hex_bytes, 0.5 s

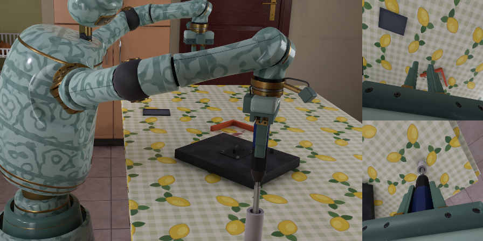R 185 375 983, -1 100 0, -29 -1 -96, 31. L 80 386 1948, 0 100 0, 98 0 18, 20. Base. Camera 617, 1 31 95, 100 -4 0

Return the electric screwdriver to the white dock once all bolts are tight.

8097F9A41800800800D13800800800800800800D1C800800800
